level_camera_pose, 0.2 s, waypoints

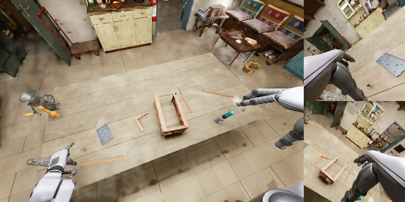R 279 249 86, 0 100 1, -31 -1 95, 96, tips 15 -12 123, 26 105 124, 5 106 125, -16 106 122, -40 102 103. L -477 689 32, -14 97 18, 43 22 -88, 72, tips 15 12 123, 26 -105 125, 5 -43 74, -11 -40 66, -27 -38 59. Base. Head -18 60. Camera 879, 0 86 50, 100 0 0
R570562272500600501469499595096t500500500i500500500m500500500r500500500l500500500 L381672258486597518543522412072t500500500i500500500m500500500r500500500l500500500 B500500500 E500500

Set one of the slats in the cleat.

L398679251495600506539507408071r500501501
